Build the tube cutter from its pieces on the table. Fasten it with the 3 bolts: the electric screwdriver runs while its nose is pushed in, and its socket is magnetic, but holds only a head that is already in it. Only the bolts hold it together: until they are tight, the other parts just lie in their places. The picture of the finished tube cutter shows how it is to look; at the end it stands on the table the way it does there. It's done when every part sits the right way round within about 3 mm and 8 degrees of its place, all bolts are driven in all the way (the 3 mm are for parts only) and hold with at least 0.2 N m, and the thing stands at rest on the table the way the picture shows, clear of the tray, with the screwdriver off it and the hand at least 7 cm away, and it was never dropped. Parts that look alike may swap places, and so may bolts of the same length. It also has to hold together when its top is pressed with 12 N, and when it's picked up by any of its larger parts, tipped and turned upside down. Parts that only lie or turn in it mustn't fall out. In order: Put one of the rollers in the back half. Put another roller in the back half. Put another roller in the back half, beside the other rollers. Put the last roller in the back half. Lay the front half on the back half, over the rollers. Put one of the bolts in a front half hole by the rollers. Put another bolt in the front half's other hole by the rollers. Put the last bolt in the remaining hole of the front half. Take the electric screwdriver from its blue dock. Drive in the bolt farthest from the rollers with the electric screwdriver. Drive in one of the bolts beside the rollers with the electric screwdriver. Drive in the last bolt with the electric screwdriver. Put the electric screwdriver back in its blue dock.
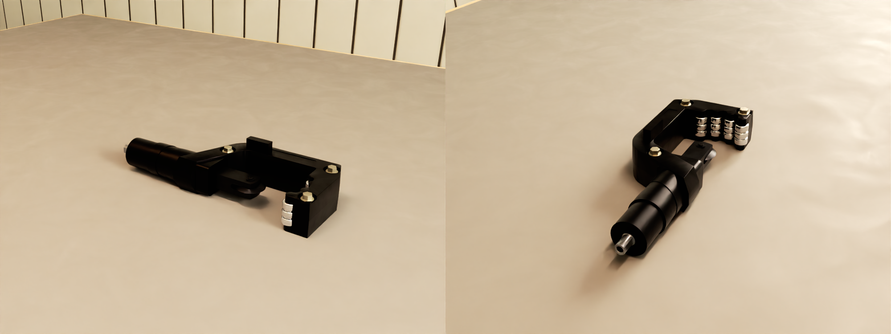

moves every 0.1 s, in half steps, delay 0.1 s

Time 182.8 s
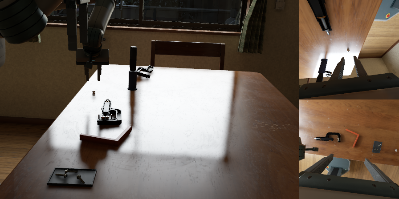C518 R447548520500600500495500400128e427519447 L443602622493576564401501489036e451508652

L494556516503504501500
L496546506
L496530502
L498514501
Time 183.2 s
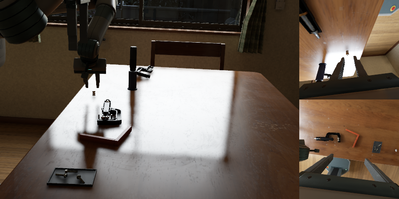C518 R448548520500600500495500400128e427519447 L442612626496575566400500494036e453516652

L498504501499500498500
hold
hold
hold
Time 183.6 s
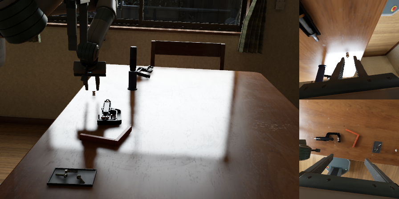C518 R447548520500600500495500400128e427519447 L442613626496575566400501494036e453517652

hold
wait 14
L501502502500500500490
L504506505
L505510506
